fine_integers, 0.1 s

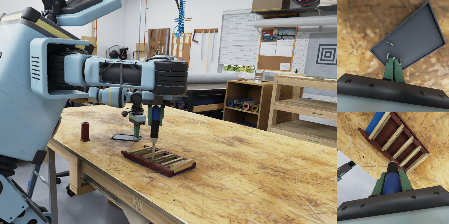R 399 -287 190, 0 0 -100, 87 -49 0, 32. L 580 77 15, 0 0 -100, 18 98 0, 2. Base. Camera -310 -1119 447, 67 72 -19, 74 -67 6
39891,-28655,18960,27122,15827,-95,3199,58008,7746,1527,2890,31267,71,218,0,0,0

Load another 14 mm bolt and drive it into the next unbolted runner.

39879,-28689,18583,27140,15832,-103,6,58025,7740,1508,2887,31270,73,327,-3,12,0
